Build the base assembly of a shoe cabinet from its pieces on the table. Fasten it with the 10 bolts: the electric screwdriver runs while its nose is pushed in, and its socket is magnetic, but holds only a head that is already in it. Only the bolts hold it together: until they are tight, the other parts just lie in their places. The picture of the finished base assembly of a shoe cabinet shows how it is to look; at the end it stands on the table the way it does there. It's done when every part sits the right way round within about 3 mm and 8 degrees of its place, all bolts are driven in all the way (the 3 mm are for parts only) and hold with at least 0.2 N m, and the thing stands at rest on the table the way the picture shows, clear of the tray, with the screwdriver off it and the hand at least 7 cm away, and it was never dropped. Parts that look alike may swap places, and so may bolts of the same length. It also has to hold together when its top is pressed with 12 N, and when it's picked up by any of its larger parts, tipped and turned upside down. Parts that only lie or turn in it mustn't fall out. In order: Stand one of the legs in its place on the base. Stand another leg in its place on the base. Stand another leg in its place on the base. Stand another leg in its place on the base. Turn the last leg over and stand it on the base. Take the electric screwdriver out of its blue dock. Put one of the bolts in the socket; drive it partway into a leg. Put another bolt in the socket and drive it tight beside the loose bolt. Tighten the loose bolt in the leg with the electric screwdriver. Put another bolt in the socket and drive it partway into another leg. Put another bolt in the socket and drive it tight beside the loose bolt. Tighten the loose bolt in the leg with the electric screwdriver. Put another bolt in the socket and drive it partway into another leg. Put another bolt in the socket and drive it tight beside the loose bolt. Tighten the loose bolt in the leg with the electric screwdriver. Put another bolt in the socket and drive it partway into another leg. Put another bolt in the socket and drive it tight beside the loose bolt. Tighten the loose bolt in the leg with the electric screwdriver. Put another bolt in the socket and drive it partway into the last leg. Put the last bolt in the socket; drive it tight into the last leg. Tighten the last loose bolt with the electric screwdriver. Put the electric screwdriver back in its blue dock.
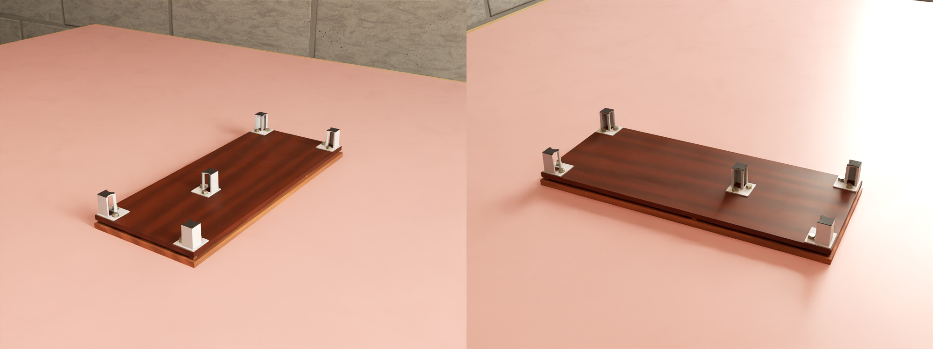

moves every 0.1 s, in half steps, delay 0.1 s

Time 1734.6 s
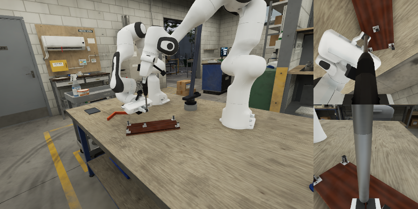C518 R478579466570527433431500428002e456457547 L478535466471596507480502402028e599440457

L499498502500540500500
L500498500499540502500
L502498501499540502500
L500498500499538502500
L500498500500538500500
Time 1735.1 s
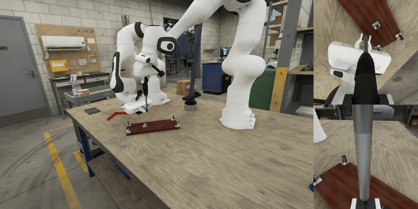C518 R478579466570527433431500428002e456457547 L478535466475595515449500414028e599440456

L500498500499538502500
L501498498499536502500
L501500498500530500500
L500498500500524500500
L500498500500516500500
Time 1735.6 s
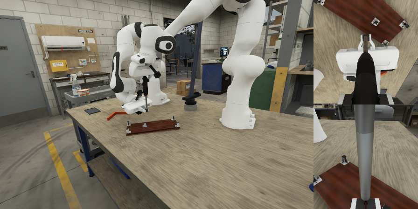C518 R478579466570527433431500428002e456457547 L478535466480595522423499436028e596440455

hold
hold
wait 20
L500496500
L500492500
L498486499
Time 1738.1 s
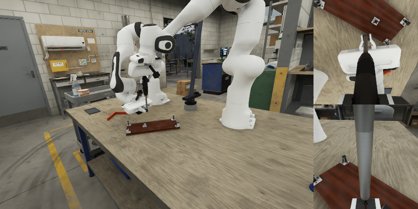C518 R478579466570527433431500428002e456457547 L478535466481595523421499438028e597440455

L498480499
L500480500500502500500
L501484503
L501490503
hold
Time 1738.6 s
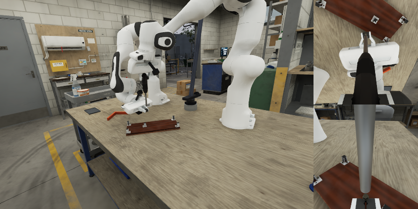C518 R478579466570527433431500428002e456457547 L478531466481595523421499439028e598440455

L500498500
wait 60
L501504498
L501514498
L503522499499500502500
L502516501
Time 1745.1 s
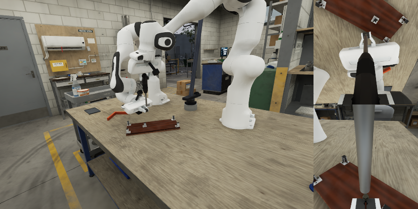C518 R478579466570527433431500428002e456457547 L478532466481595523421499439028e598440455

hold
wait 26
L500500500
hold
L500502500
L500502500
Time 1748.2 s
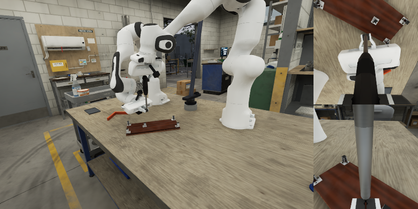C518 R478579466570527433431500428002e456457547 L479535466481595523421498439028e597440455

L500502500
L500502500
hold
L500502500
L500502500502500501500
